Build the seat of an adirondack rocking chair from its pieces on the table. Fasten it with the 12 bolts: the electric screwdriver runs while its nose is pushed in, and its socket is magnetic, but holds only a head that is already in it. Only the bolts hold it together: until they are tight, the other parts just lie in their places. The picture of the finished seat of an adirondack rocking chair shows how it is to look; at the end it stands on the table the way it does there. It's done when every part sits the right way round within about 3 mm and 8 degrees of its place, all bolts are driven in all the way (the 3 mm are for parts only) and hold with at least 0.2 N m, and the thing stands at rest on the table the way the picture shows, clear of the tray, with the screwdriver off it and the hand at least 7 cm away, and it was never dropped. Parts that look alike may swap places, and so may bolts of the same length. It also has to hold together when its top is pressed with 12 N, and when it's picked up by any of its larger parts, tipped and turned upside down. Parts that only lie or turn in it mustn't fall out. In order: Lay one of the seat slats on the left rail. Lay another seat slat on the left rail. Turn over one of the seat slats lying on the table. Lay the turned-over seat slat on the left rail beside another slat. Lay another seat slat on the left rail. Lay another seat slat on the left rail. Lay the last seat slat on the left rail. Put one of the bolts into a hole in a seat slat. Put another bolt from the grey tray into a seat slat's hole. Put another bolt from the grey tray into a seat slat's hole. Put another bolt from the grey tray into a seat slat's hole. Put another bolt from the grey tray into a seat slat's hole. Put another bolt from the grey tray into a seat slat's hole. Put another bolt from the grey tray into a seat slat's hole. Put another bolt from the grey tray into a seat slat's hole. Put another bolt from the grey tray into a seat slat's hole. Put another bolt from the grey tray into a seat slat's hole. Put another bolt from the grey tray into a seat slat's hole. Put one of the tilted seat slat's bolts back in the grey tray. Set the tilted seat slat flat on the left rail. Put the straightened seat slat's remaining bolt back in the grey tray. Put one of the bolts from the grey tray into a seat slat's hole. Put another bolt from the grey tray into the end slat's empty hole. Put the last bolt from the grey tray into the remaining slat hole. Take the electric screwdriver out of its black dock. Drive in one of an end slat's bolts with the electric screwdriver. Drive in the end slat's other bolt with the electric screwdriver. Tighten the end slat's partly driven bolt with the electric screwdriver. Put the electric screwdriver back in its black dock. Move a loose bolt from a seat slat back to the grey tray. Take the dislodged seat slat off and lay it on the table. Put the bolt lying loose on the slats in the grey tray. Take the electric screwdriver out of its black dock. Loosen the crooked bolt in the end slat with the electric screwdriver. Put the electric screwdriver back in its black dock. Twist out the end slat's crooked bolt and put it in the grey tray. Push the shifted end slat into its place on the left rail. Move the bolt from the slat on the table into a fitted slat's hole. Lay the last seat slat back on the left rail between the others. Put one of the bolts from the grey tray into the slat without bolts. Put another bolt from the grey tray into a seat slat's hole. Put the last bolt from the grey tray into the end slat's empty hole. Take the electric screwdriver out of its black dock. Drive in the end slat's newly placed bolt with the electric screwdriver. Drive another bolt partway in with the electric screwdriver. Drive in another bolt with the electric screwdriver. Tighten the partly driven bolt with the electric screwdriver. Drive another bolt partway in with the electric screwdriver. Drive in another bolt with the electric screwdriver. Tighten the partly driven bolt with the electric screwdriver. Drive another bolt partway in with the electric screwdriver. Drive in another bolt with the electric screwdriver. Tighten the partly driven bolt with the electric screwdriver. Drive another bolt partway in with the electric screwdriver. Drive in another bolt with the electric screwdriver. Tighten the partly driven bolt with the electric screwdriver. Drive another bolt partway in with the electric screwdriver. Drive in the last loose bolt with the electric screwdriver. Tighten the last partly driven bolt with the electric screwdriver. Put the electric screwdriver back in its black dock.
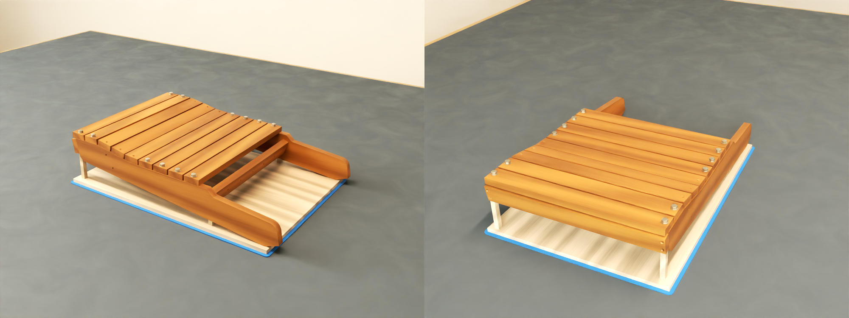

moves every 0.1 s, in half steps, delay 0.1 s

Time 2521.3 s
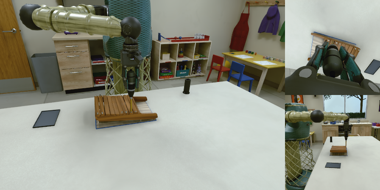C526 R488574436500600500403500474035e374510476

hold
hold
hold
hold
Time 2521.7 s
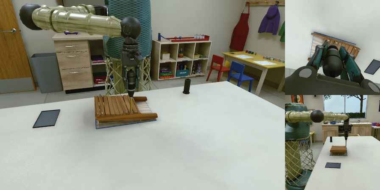C526 R488574436500600500403500474035e374510476

hold
hold
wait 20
R498490506
R495478516e490498503
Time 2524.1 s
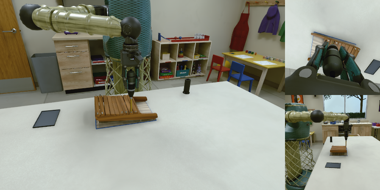C526 R488574436500600500403500474035e374510476

R490476537
R480486563
R473496580
R469496588
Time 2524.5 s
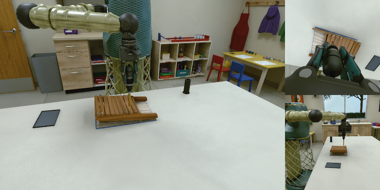C526 R485571447500600499403500474035e370509477

R470496590e455502519
R470496592
R470496590
R469498588e463502518
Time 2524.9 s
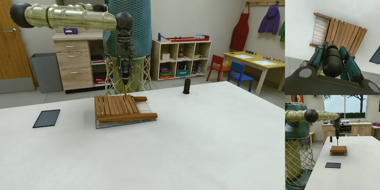C526 R478570466500600499403500474035e360508482

R475502576
R483510553
R490510531
hold
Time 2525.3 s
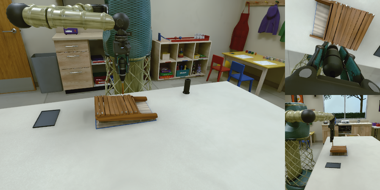C526 R473572480500600499403500474035e353509485

hold
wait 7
R500498502
hold
hold
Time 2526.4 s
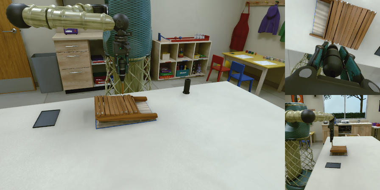C526 R473572481500600500403500474035e353509485

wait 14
R504496502
R510494505
R515498509
R513506509
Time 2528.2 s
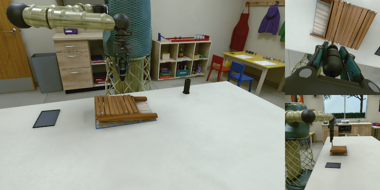C526 R473572481500600500403500474035e354509485

R508512505
R502508504
R500504502
R500502502
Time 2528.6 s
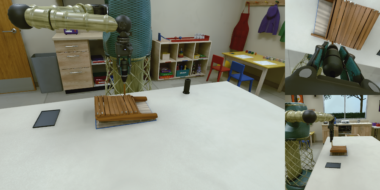C526 R476574482500600500403500474035e356510484

R502502500
R502500498
hold
R502500500
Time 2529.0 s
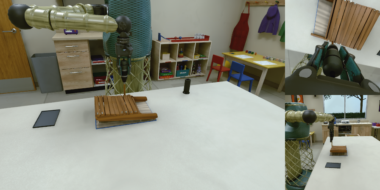C526 R476575482500600500403500474035e356510484

R502500502
R502500504
R500500504
R498500504
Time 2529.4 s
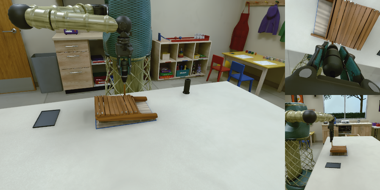C526 R476575482499600500403499474035e356510483

R496500502
R498500500
R500502498
R502502498
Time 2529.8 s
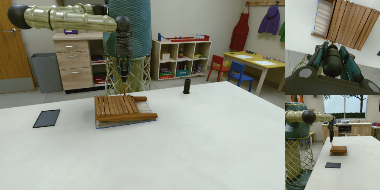C526 R475575483501600499403500474035e355510484

R502502498
R502502500
hold
hold
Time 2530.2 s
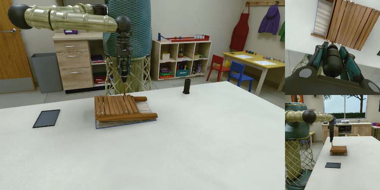C526 R475575482500600500403500474035e356510484

hold
R500504500
hold
R500506500
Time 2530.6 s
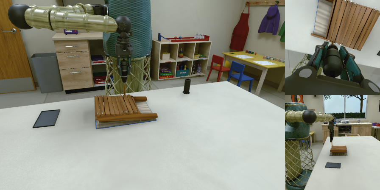C526 R475575482500600500403500474035e356510484

R500506500
R500506500
hold
hold
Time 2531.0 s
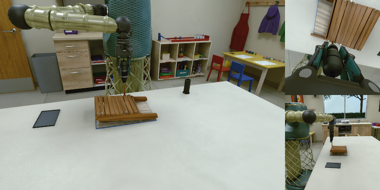C526 R475576482500600500403500474035e355510484

hold
hold
R500504500
R500506500
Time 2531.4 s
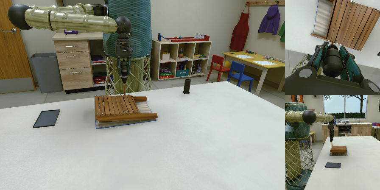C526 R475576482500600500403500474035e355510484

R500508500
R500508500
hold
hold
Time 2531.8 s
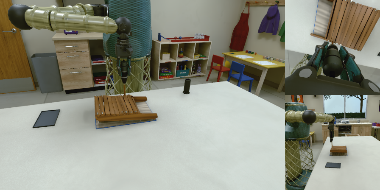C526 R475576482500600500403500474035e355510484

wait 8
R500496500
R500482500e500498500
R500482500
hold
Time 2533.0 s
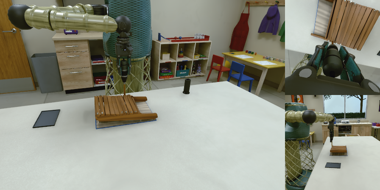C526 R475575482500600500403500474035e355510484

R502494500
hold
hold
hold
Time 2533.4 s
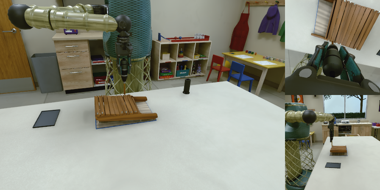C526 R476574482500600500403500474035e355510484

hold
hold
hold
hold
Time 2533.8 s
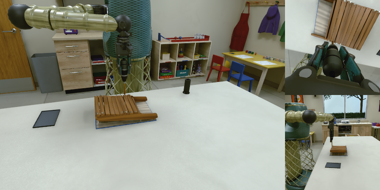C526 R475574482500600500403500474035e355510484

hold
hold
hold
hold
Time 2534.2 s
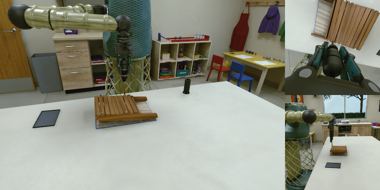C526 R475574482500600500403500474035e355510484

hold
hold
hold
hold
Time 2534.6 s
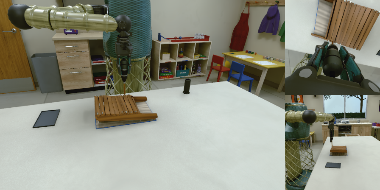C526 R475574482500600500403500474035e355510484

hold
hold
hold
hold
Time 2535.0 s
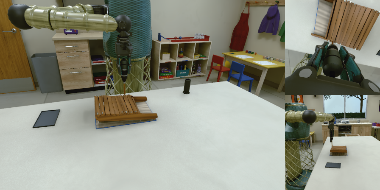C526 R475574482500600500403500474035e355510484

hold
hold
hold
hold
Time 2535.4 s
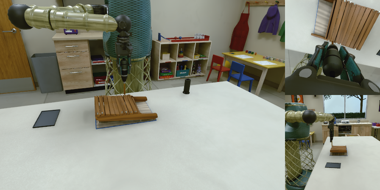C526 R475574482500600500403500474035e355510484

hold
hold
hold
hold
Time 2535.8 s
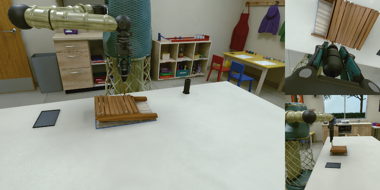C526 R475574482500600500403500474035e355510484

hold
hold
hold
hold
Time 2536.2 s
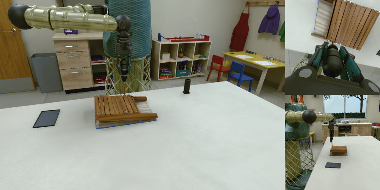C526 R475574482500600500403500474035e355510484

hold
hold
hold
hold
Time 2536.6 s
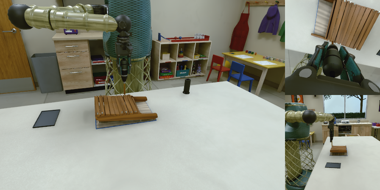C526 R475574482500600500403500474035e355510484

hold
R498492500
R492484498
R484482497
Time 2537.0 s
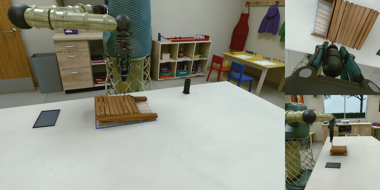C526 R475573482500600500403500474035e355510484

R478490497
R476498497
R480502497
R488502497
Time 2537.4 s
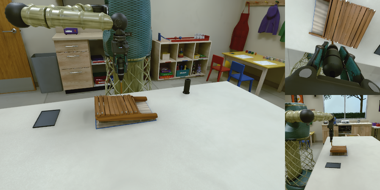C526 R470572482500600500403500474035e351508486

R496502500
R500502502
R502502502
R502502500
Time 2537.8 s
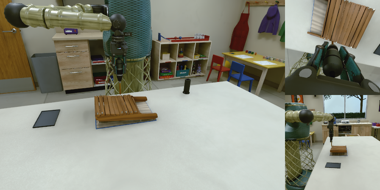C526 R469573481500600500403500474035e349509487

hold
R500498498
R498498498
R498498498
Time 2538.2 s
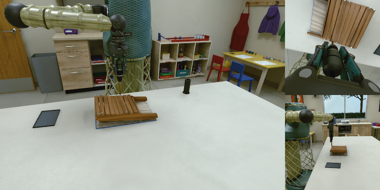C526 R469573481500600500403500474035e349509487

R500498496
R504498496
hold
R504498502
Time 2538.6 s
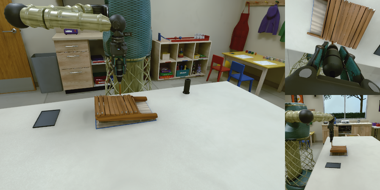C526 R469573480500600500403500474035e349509487

R504498504
R502498504
R498498504
hold
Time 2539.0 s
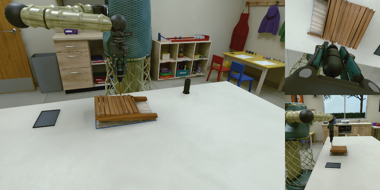C526 R470574481500600500403500474035e350509487

R498498500
hold
hold
R500500500
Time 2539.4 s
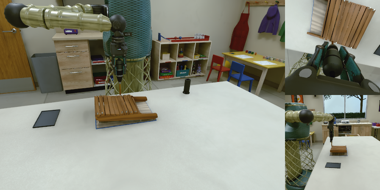C526 R469574481500600500403500474035e349509487

R502500500
hold
hold
hold
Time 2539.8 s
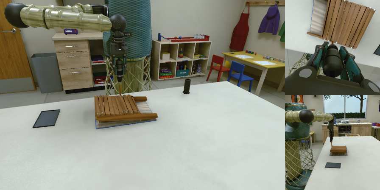C526 R469574481500600500403500474035e350509487

hold
hold
hold
hold
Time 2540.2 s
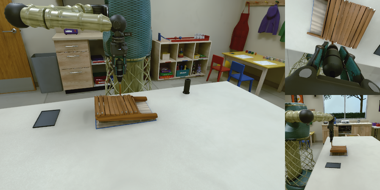C526 R469574481500600500403500474035e350509487

hold
hold
hold
hold
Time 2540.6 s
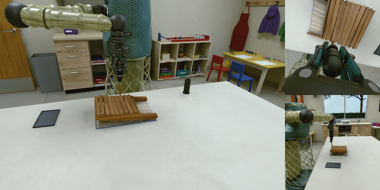C526 R469574481500600500403500474035e350509487

hold
hold
hold
hold
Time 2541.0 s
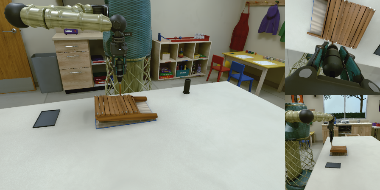C526 R469574481500600500403500474035e350509487

hold
hold
hold
hold
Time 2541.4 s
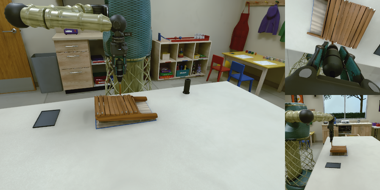C526 R469574481500600500403500474035e350509487

hold
hold
hold
hold
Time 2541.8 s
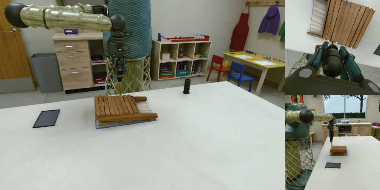C526 R469574481500600500403500474035e350509487

hold
hold
hold
hold
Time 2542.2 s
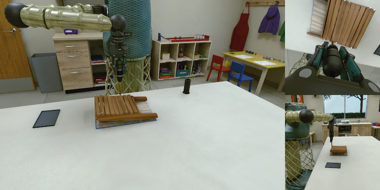C526 R469574481500600500403500474035e350509487

hold
hold
hold
hold
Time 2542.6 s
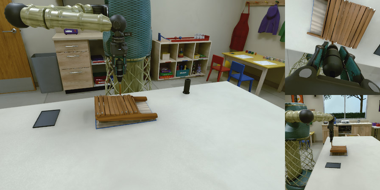C526 R469574481500600500403500474035e350509487

hold
hold
hold
hold
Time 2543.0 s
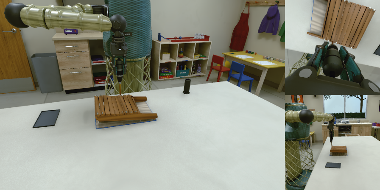C526 R469574481500600500403500474035e350509487

hold
hold
hold
hold
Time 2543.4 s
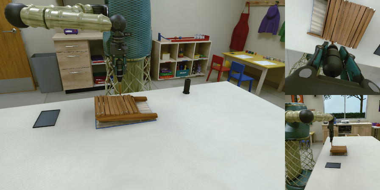C526 R469574481500600500403500474035e350509487

hold
hold
hold
hold
hold
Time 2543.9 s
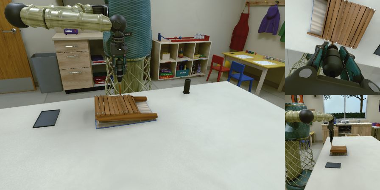C526 R469574481500600500403500474035e350509487

hold
hold
R500498502
hold
R500496502
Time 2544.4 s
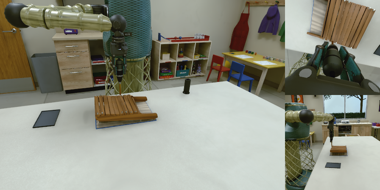C526 R469574481500600500403500474035e350509487

hold
R502496500
hold
R504496502
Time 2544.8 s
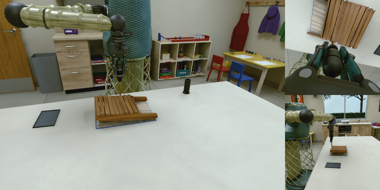C526 R469574481500600500403500474035e350509487

hold
hold
R502498500
hold
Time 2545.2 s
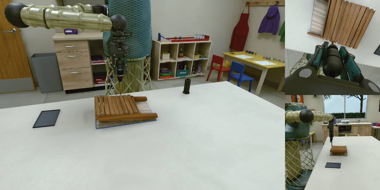C526 R470573481500600500403500474035e350508487

hold
R502500502e500508500
hold
hold
